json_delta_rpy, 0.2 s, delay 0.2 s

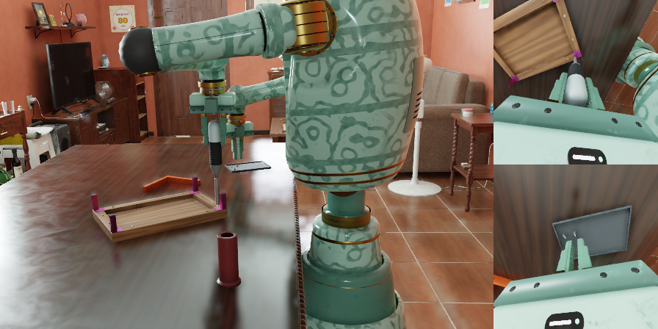R 467 -388 46, 0 1 -100, -77 -64 -1, 9. L 323 99 214, 1 -2 -100, -95 -30 0, 32. Base. Camera -227 1250 483, 36 -90 -26, -93 -37 -3

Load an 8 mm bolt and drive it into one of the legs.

{"right": {"grip": 0.09}, "left": {"position": {"x": -0.7, "y": 0.1, "z": -2.7}, "grip": 0.21}}
